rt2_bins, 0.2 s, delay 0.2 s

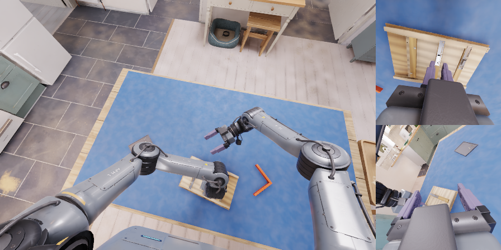R 410 -65 202, -57 73 -38, 80 38 -47, 94. L 203 -104 89, 0 0 -100, 19 98 0, 19. Base. Camera 215 12 933, 35 8 -93, 21 -98 0

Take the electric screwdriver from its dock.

0 128 128 128 128 128 128 0 128 128 128 128 128 128 204 124 119 128
